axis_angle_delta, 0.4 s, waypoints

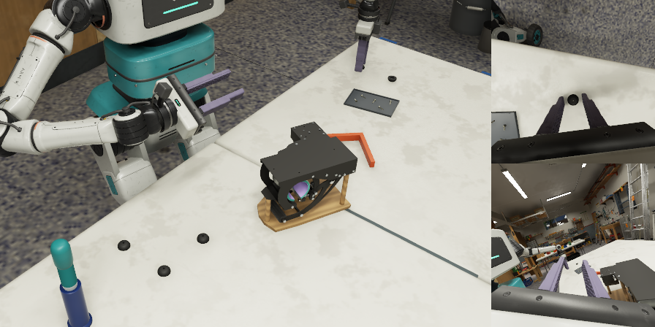R 384 -34 291, 0 100 1, 87 1 -50, 44. L 193 673 13, 0 0 -100, -50 87 0, 44. Base. Camera 1258 -737 971, -59 51 -63, 64 77 2

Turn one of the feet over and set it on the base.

right position: 0.0 0.0 0.0
left position: 0.0 0.0 0.0; gripper: 2.5
base: 0.0 0.0 0.0
